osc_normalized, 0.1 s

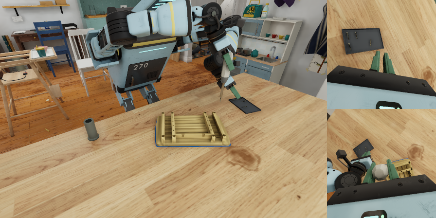R 609 101 274, 32 40 -86, 78 -63 0, 30. L 595 231 90, 51 41 -75, 76 -63 17, 11. Base. Camera 1020 -490 506, -70 46 -55, 56 83 -1

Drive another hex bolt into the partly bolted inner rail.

[-0.070, -0.099, -0.019, 0.000, 0.000, 0.000, 1.00, 0.003, 0.058, -0.014, -0.072, 0.062, 0.044, 0.81, 0.000, 0.000, 0.000]
